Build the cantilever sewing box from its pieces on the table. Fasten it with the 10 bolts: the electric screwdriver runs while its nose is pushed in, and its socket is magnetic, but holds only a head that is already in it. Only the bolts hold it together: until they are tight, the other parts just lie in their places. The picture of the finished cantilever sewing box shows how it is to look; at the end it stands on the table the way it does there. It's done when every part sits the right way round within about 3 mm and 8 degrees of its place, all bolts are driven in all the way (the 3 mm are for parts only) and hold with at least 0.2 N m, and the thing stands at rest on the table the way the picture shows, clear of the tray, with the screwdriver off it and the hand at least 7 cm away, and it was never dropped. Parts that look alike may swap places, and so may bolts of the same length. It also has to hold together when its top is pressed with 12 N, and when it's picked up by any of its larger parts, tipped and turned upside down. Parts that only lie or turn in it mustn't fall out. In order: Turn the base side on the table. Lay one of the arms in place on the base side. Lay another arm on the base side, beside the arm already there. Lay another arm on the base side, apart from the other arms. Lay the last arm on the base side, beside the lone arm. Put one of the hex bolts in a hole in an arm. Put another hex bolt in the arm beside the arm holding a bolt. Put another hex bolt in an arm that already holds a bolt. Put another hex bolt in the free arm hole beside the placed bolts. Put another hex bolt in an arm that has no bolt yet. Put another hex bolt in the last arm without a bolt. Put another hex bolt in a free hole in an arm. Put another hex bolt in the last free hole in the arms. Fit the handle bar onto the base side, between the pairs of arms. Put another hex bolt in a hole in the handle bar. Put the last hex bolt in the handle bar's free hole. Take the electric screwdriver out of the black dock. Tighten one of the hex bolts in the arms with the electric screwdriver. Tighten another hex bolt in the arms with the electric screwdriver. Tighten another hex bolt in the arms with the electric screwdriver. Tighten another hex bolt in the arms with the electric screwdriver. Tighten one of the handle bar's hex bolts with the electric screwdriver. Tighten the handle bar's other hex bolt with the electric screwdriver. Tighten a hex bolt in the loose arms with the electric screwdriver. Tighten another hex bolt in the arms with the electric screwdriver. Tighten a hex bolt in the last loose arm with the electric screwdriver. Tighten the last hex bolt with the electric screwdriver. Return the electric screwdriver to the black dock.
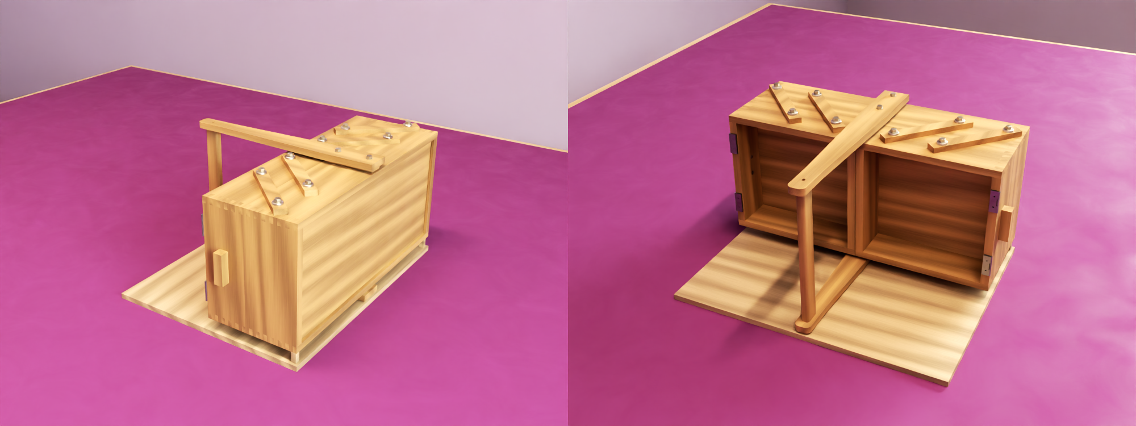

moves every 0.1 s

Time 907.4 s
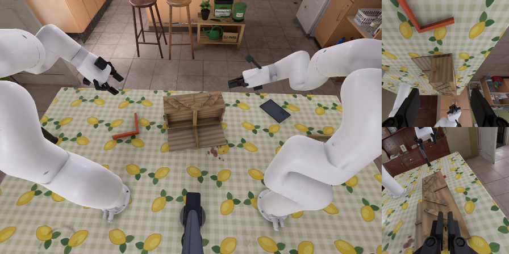C557 R544642404405531499508528596006e595564315 L419636395557582498504500600075e413557298

R471513494529491515500
R481516496522495512500
R487515496513497507500
R494510499507499503500
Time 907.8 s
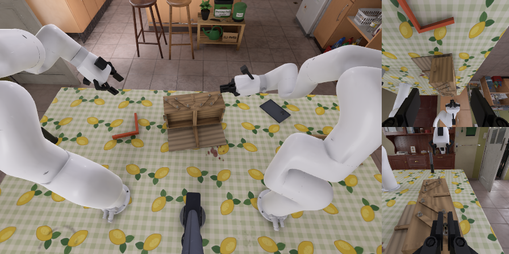C557 R537648403402518499499501600006e598568322 L419636395557582498504500600075e413557298

R497506500
R498503500
hold
hold
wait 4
